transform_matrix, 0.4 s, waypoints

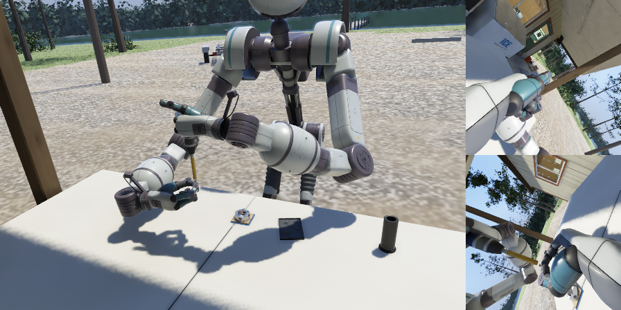R 667 -113 178, -77 60 21, 60 79 -7, 0, tips 24 50 133, 28 66 135, 9 54 86. L 616 -168 397, -69 -73 1, -72 69 8, 0, tips 84 -118 98, 31 -44 79, 7 -45 76. Base. Camera 1448 436 675, -81 -43 -39, -43 90 -8
right matrix: 0.209 0.604 -0.769 0.667 -0.069 0.794 0.605 -0.113 0.975 -0.073 0.208 0.178; gripper: 0.000; thumb: 0.024 0.050 0.133; index: 0.028 0.066 0.135; middle: 0.009 0.054 0.086
left matrix: 0.064 -0.722 -0.688 0.616 -0.050 0.687 -0.725 -0.168 0.997 0.081 0.008 0.397; gripper: 0.000; thumb: 0.084 -0.118 0.098; index: 0.031 -0.044 0.079; middle: 0.007 -0.045 0.076
base: 0.000 0.000 0.000

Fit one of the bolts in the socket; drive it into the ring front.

right matrix: 0.201 0.614 -0.763 0.668 -0.070 0.786 0.614 -0.112 0.977 -0.070 0.200 0.177; thumb: 0.025 0.053 0.131; index: 0.028 0.065 0.134
left matrix: 0.058 -0.726 -0.685 0.614 -0.051 0.683 -0.728 -0.169 0.997 0.078 0.002 0.393; thumb: 0.083 -0.118 0.099; index: 0.032 -0.049 0.074; middle: 0.007 -0.049 0.070
base: 0.001 -0.001 -0.001
